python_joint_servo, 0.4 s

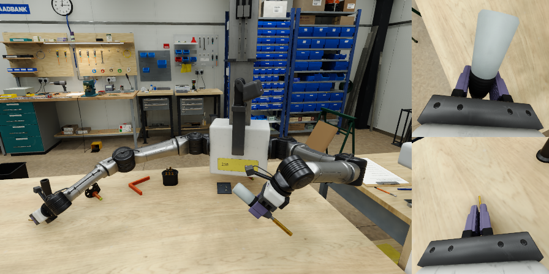R joints 84 61 -108 40 47 -65 -86, 511 -842 28, -5 -83 -56, -100 6 0, 4. L joints 99 33 -82 82 -58 81 -49, 574 93 243, -10 -57 -82, -98 18 0, 37. Torso joints 148. Base. Camera 1230 64 689, -93 -19 -32, -20 98 -1
right.servo_j([1.460, 1.069, -1.882, 0.701, 0.813, -1.127, -1.499])
right.gripper.move(0.004)
left.servo_j([1.728, 0.577, -1.425, 1.431, -1.007, 1.409, -0.850])
left.gripper.move(0.037)
torso.move(0.148)
base.move(0.000, 0.000, 0.000)

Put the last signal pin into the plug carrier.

right.servo_j([1.585, 1.123, -1.853, 0.789, 0.767, -1.229, -1.578])
right.gripper.move(0.000)
left.servo_j([1.729, 0.576, -1.424, 1.428, -1.005, 1.410, -0.852])
left.gripper.move(0.000)
